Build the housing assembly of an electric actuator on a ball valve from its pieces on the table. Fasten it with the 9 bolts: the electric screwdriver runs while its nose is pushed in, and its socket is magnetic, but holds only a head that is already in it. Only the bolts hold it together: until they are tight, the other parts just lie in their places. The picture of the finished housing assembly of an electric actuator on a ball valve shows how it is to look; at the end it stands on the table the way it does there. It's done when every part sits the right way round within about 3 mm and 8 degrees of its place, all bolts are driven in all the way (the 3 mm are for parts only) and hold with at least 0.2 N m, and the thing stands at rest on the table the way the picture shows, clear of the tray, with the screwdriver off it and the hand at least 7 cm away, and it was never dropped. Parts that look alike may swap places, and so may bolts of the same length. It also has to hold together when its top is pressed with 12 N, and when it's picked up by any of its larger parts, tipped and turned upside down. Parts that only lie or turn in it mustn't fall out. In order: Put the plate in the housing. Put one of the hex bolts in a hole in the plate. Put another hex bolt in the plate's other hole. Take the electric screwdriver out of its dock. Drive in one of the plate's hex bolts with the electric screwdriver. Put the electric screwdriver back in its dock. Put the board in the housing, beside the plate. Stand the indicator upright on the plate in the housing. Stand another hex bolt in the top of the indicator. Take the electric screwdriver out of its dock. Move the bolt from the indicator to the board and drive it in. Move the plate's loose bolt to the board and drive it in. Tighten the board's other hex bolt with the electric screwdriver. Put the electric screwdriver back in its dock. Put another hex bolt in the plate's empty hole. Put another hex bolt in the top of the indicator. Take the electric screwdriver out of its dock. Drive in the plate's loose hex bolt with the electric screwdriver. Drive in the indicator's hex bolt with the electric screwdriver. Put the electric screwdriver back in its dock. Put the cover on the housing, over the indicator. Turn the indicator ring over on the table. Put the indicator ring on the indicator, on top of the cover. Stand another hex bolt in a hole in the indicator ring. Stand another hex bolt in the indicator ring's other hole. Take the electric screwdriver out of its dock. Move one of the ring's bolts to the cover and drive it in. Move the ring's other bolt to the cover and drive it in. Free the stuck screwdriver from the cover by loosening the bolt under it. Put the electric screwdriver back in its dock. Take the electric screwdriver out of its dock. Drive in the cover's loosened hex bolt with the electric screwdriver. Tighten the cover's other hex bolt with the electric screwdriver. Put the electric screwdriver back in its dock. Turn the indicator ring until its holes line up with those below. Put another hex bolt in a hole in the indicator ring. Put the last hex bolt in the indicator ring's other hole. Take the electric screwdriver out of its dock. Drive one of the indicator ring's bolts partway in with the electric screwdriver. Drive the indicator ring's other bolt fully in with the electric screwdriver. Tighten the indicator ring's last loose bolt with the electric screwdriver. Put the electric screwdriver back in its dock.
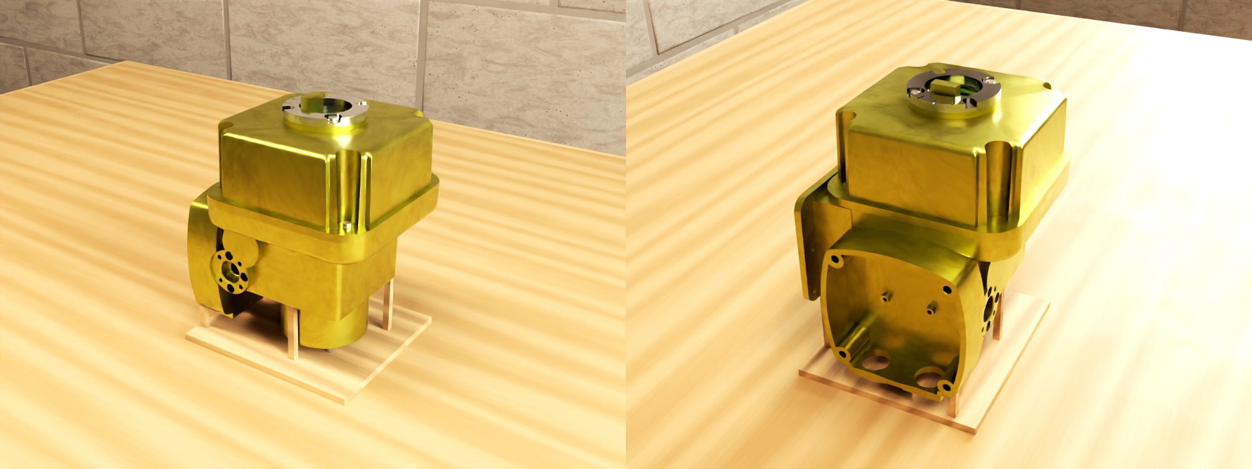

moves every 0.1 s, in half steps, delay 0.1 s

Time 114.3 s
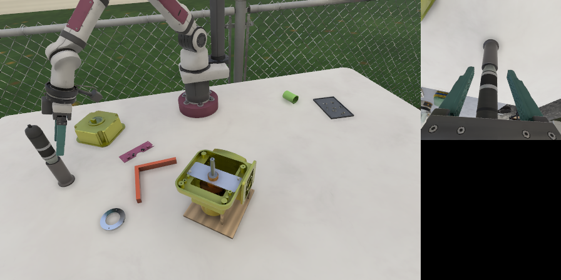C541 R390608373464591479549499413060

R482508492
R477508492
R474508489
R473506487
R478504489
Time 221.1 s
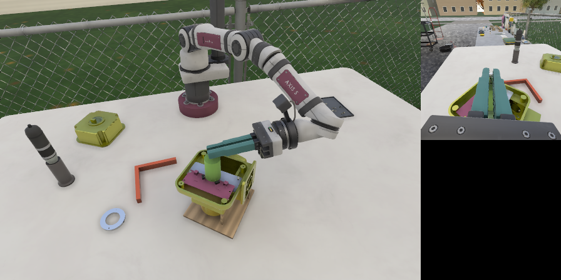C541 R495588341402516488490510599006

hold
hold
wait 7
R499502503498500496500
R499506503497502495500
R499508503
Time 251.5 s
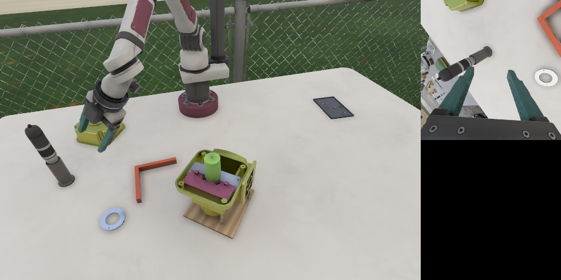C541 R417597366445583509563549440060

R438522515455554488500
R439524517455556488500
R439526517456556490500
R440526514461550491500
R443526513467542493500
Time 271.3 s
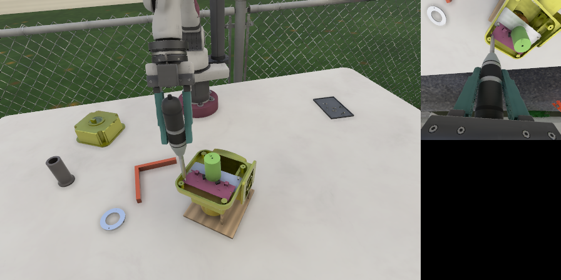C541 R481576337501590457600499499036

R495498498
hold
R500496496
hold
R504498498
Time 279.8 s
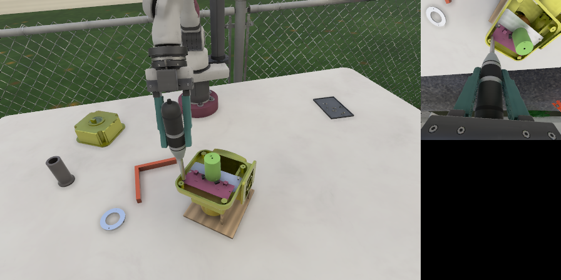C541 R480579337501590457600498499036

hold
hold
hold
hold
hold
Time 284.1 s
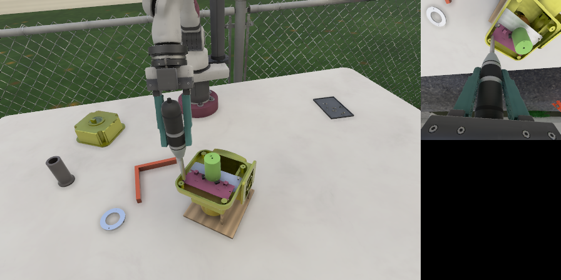C541 R481578337501590457600498499036

hold
hold
R501508502
hold
hold
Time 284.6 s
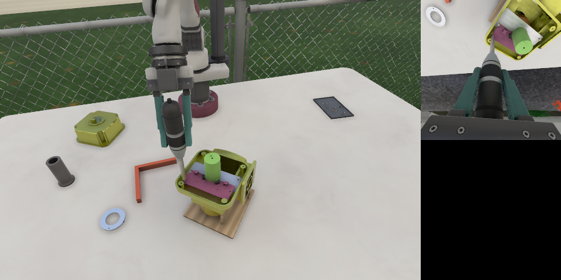C541 R481578337501590457600498499036

R498508501
hold
hold
hold
R501508502
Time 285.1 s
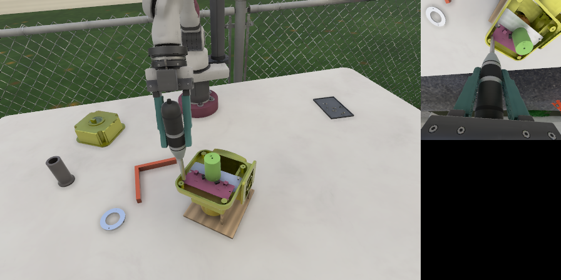C541 R480578337501590457600498499036

hold
hold
hold
hold
R500508500
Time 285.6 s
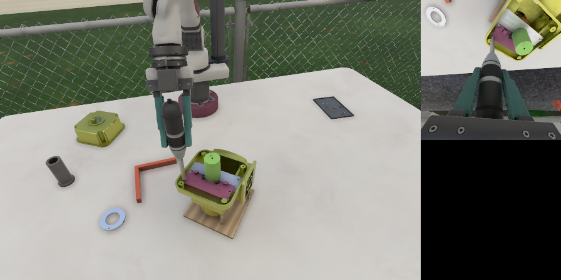C541 R481578337501590457600499499036

hold
hold
hold
hold
hold
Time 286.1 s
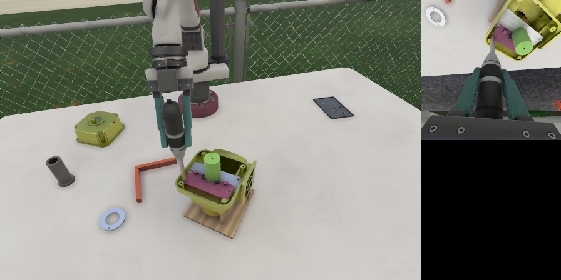C541 R481578337501590457600498499036

hold
hold
hold
hold
hold
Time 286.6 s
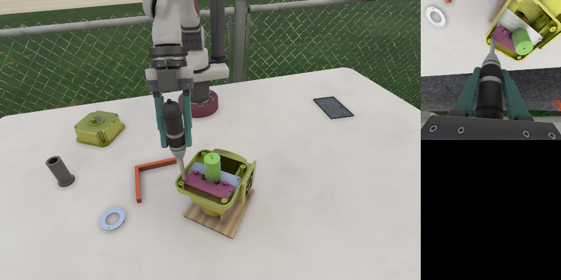C541 R481579337501590457600498499036

hold
hold
hold
hold
hold
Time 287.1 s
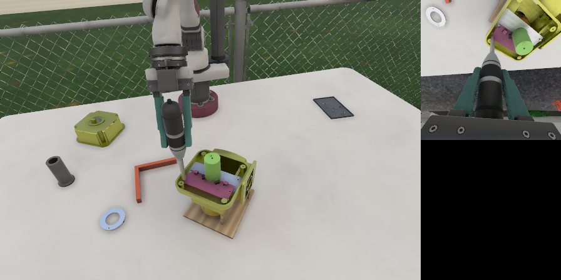C541 R481579337501590457600498499036

hold
hold
hold
R501504502
R501502502
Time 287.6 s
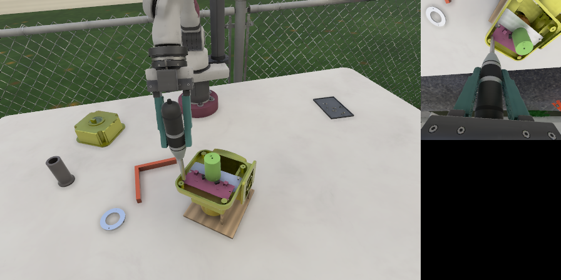C541 R481578337501590457600498499036

R498500501
R498498501
R498498501
R501496502
R500494500
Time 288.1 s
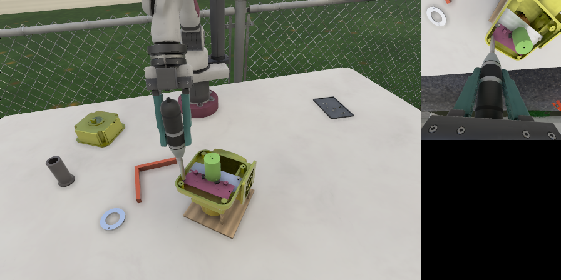C541 R480578337501590457600498499036

R502492499
R500494500
hold
R500498500
R502500499
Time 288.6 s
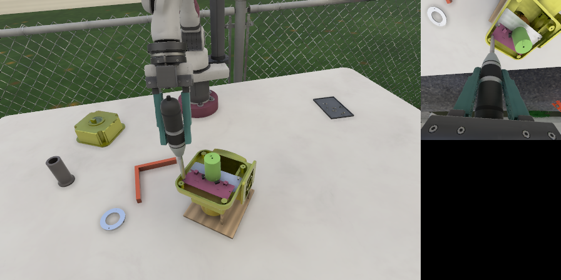C541 R480577337501590457600498499036

hold
R500502500
R498504501
R499506503
R499506503
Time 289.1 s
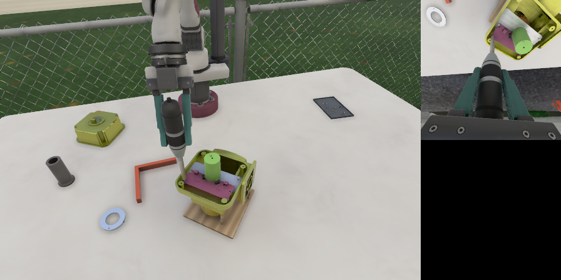C541 R481578337501590457600498499036

hold
R500506500
hold
R501506502
hold
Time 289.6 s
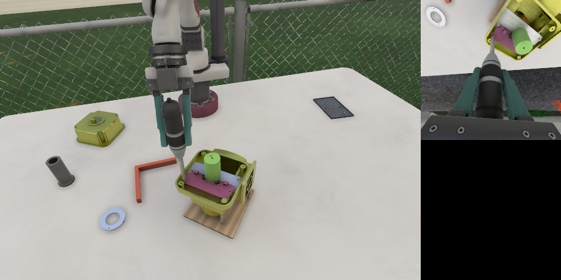C541 R481578337501590457600498499036

R501506502
hold
R501508502
hold
hold
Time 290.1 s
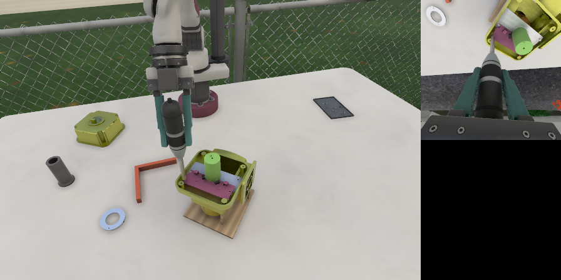C541 R481578337501590456600499499036

R500506500
hold
R498508501
hold
hold
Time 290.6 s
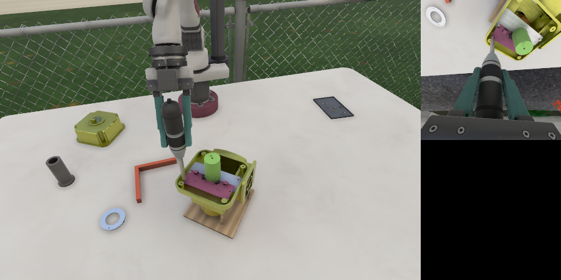C541 R480578337501590457600498499036

hold
hold
hold
hold
hold
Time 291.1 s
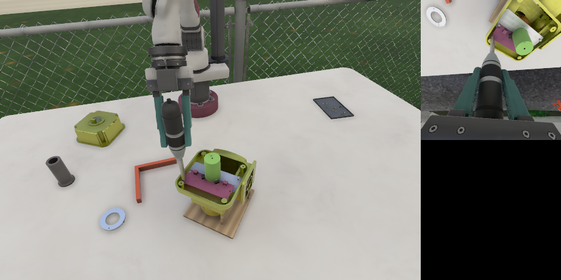C541 R480578337501590457600498499036

hold
hold
hold
hold
hold
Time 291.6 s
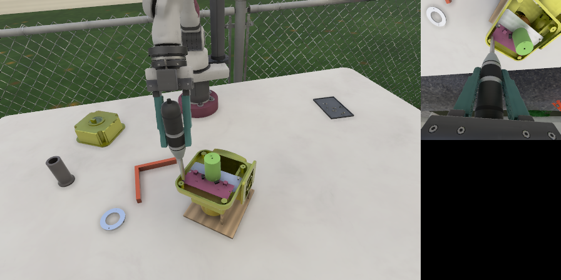C541 R480578337501590457600498499036

hold
hold
hold
hold
hold
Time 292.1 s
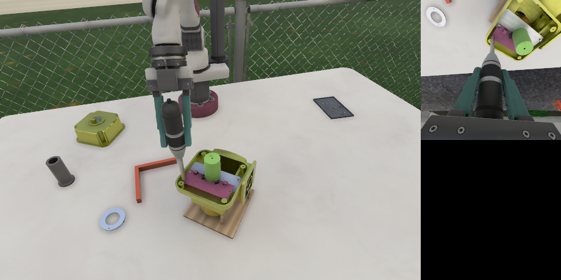C541 R480578337501590457600498499036

hold
hold
hold
hold
hold
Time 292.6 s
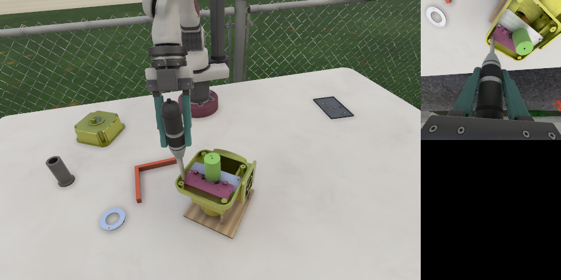C541 R480578337501590457600498499036

hold
hold
hold
hold
hold
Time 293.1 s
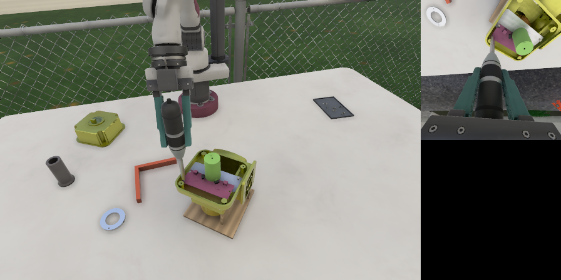C541 R480578337501590457600498499036

hold
R500504500
R500502500
R500502500
R501500502
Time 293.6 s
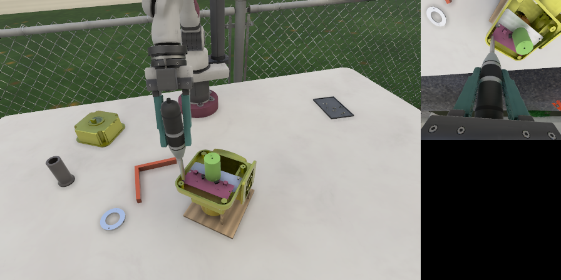C541 R480578337501590457600498499036

R501500502
R501498502
R500496500
R499494498
hold
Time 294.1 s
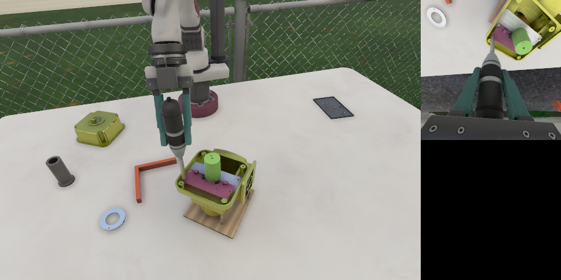C541 R480577337501590457600498499036

R500494500
hold
hold
hold
hold
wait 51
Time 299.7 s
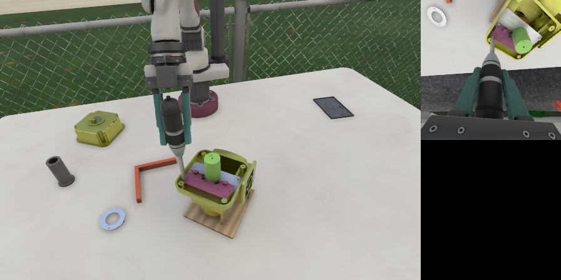C541 R480577337501590457600498499036

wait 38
R503498501
hold
hold
hold
hold
hold
hold
hold
hold
hold
hold
hold
hold
hold
hold
hold
hold
hold
R500500500
hold
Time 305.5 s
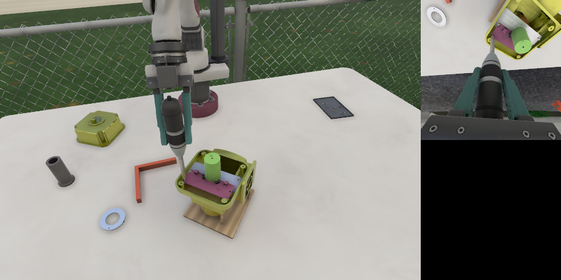C541 R481577337501590457600498499036

R501502502
R499502503
R498504501
R500504500
R500506500
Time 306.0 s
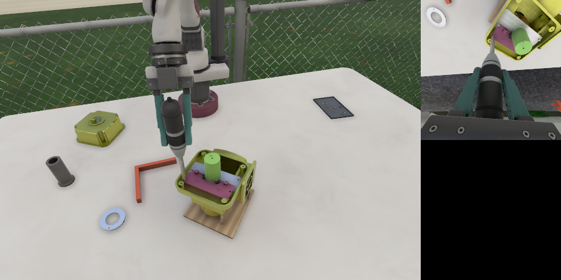C541 R481578337501590457600498499036

hold
R500506500
hold
hold
hold
